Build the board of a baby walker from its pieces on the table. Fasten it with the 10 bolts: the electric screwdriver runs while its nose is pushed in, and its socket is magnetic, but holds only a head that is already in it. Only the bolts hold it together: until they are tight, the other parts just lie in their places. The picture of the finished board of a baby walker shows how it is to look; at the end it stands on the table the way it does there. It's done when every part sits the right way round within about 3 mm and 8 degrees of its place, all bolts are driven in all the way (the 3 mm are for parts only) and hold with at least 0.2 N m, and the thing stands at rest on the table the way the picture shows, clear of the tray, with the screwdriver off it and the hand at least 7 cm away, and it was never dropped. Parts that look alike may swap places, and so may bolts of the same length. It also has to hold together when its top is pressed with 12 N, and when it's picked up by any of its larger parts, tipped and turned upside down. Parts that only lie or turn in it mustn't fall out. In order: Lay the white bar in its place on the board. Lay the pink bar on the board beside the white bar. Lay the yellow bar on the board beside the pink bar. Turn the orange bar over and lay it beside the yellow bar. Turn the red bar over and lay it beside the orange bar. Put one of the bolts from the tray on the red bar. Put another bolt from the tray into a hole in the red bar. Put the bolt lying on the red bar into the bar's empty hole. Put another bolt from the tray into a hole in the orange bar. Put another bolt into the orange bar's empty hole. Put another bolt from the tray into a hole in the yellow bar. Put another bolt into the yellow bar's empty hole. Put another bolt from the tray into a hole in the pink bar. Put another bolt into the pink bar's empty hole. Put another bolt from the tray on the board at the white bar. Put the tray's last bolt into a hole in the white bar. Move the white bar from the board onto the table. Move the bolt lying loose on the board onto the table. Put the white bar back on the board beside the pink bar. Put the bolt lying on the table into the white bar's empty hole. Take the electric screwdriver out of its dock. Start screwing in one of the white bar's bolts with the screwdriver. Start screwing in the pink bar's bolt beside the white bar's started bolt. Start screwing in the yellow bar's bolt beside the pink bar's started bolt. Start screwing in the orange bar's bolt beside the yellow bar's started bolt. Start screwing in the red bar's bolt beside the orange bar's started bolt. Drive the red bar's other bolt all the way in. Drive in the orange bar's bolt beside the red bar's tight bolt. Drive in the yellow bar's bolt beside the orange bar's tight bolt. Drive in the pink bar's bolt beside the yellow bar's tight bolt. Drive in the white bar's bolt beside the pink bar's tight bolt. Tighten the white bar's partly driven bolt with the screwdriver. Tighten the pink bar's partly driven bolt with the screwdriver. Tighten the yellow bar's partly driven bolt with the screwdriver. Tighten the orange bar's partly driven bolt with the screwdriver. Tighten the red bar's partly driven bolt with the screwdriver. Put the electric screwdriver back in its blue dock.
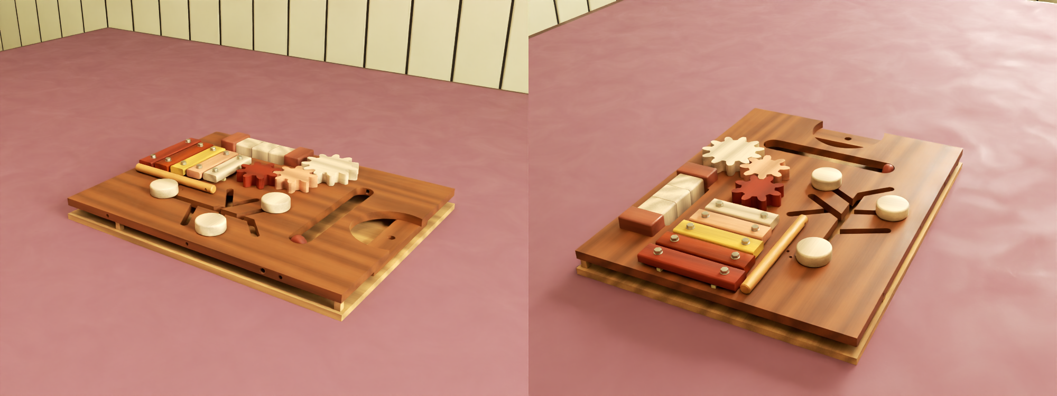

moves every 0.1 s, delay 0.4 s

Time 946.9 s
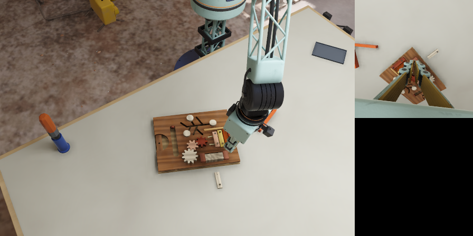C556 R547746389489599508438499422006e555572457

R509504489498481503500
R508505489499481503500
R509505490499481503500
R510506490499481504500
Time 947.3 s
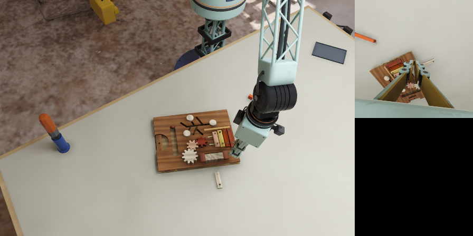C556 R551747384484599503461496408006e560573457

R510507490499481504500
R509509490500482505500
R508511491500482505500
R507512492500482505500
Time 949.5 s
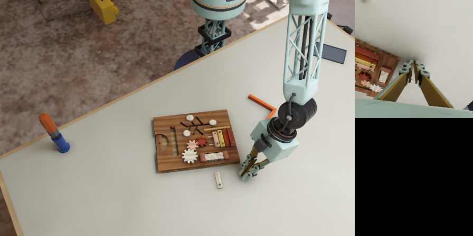C556 R561767373471594484546499411006e576591453

hold
R500501500
R500502500
R500503500
R500501500500500500514
R500500500500500500513
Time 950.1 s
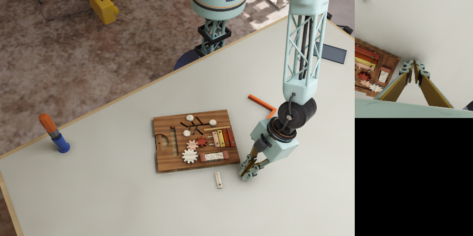C556 R561767373471594483547499412006e576591453

hold
hold
hold
hold
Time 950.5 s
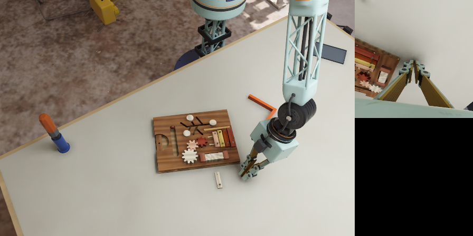C556 R561768373471594483547499412012e576591452

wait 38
R500495500
R499488500500500500540
R496476499500502498540
R491466497501506494540
R481464496502509490540
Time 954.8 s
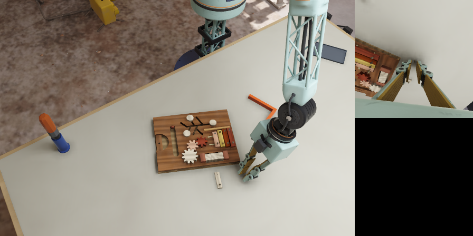C556 R561768373471594483547499412019e576591452

R469469495504511487535
R459482494505513486500
R454494491505513486500
R458510493505512487500
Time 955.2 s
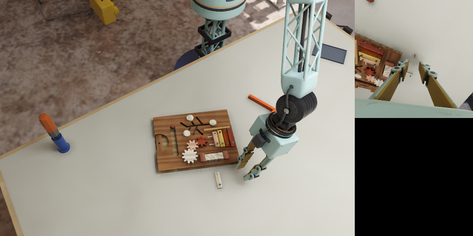C556 R559757373474595484542497409046e573584454

R466521495505511488500
R478527497504509491500
R488527498502506494500
R496523499500503497500
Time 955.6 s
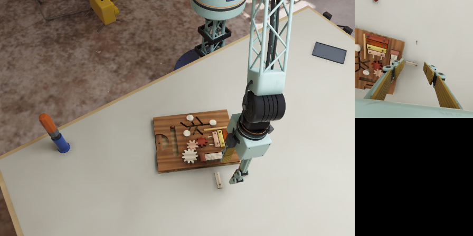C556 R545750370487599492527496404073e555579455

R498516499
R500510500
hold
hold
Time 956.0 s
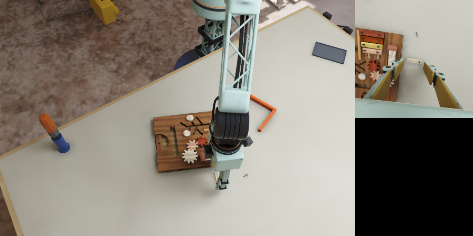C556 R535760369499600500514500401074e541592451

hold
hold
hold
hold
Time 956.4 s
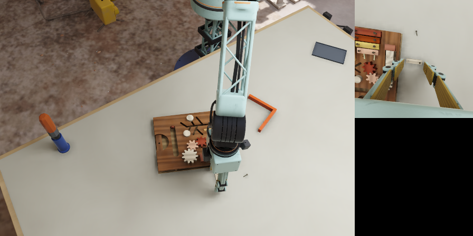C556 R534764368500600499513499401074e540596450

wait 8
R500501500500500500494
R500503500
R499505500
R499506500501500500500
R500506500
R501505500
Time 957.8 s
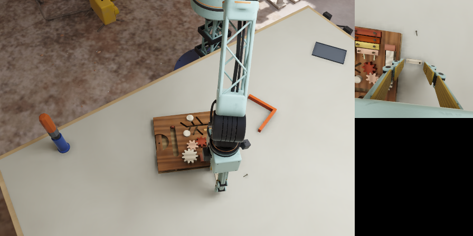C556 R534764368500600499513499401073e541595450

R501504500
R500502500
hold
R500500500500500500460
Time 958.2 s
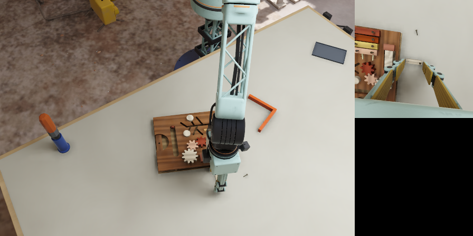C556 R534767368500600500513500401067e540598450

R500500500500500500460
R500500500500500500460
R500500500500500500460
R500500500500500500490
